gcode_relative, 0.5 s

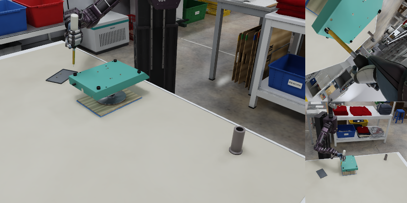R 466 -532 285, 76 -64 -9, 59 75 -31, 0, tips 30 53 86, 17 31 58, 4 30 58, -8 26 54, -19 25 52. Base. Camera 1664 -489 705, -83 22 -51, 25 97 1

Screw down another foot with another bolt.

G91 G1 X6.8 Y-5.2 Z-12.9 A6.2 B-5.8 C-1.1 S0.0
M100 (index) -0.3 0.9 0.9
